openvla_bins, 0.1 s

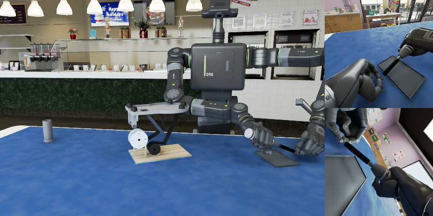R 352 168 906, -16 89 -44, 49 -31 -81, 0, tips 36 63 103, 19 35 71, 5 34 71, -9 30 66, -21 28 65. L 509 177 973, -53 81 24, 15 -19 97, 0, tips 18 -39 106, 19 -52 108, 7 -45 63, -10 -43 56, -22 -42 51. Base. Camera 381, -1 -98 -20

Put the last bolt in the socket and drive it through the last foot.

128 128 128 128 128 128 0 128 128 128 128 128 128 128 128 128 128 128 128 128 128 128 129 128 128 128 112 126 1 128 128 128 128 128 128 128 128 128 128 128 128 128 128 128 128 128 128
